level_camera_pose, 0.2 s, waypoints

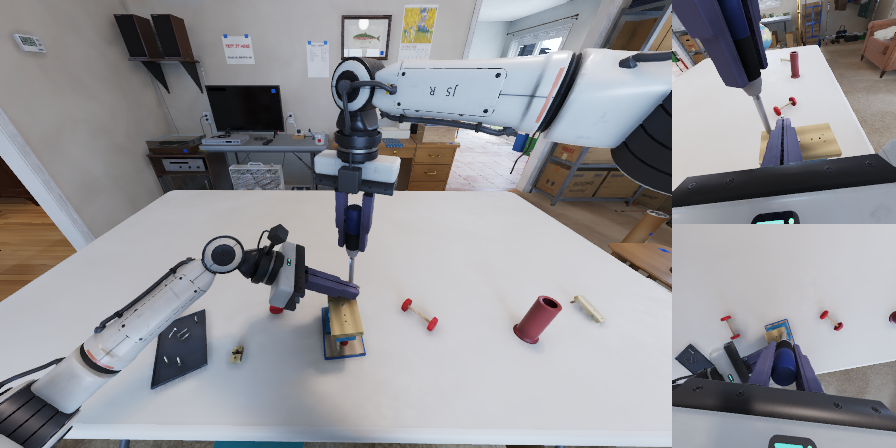R 33 265 350, 0 100 0, 94 0 -35, 30. L 33 377 323, 87 49 11, 12 0 -99, 2. Base. Camera 496, 0 54 84, 100 0 0
R508566338500600500594500465030 L508594331587549511512500401002 B500500500

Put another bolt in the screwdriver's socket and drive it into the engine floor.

R508567338500600500594500465000 L508595331586550510512500401000
